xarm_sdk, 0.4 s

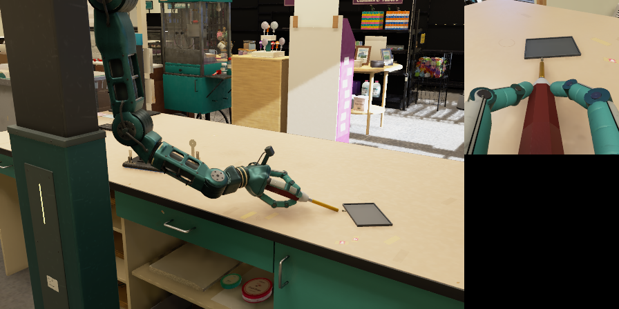R 379 -361 55, 56 -73 -40, -80 -35 -49, 25, tips 0 -21 152, 18 11 152, -17 10 152. Base. Camera -717 -969 543, 76 58 -28, 60 -80 -1
arm.set_servo_cartesian([378.7, -360.9, 54.6, -129.1, -50.8, -110.1])
arm.set_gripper_position(143)
arm.move_thumb(0.0, -21.2, 151.6)
arm.move_index(18.4, 10.6, 151.6)
arm.move_middle(-17.0, 9.8, 152.2)
base.move(0.0, 0.0, 0.0)

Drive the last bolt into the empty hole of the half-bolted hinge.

arm.set_servo_cartesian([384.8, -369.7, 54.3, -129.5, -50.7, -109.8])
arm.set_gripper_position(59)
arm.move_thumb(-2.0, -0.3, 140.7)
arm.move_index(-9.6, 8.6, 138.6)
arm.move_middle(14.9, -13.2, 125.2)
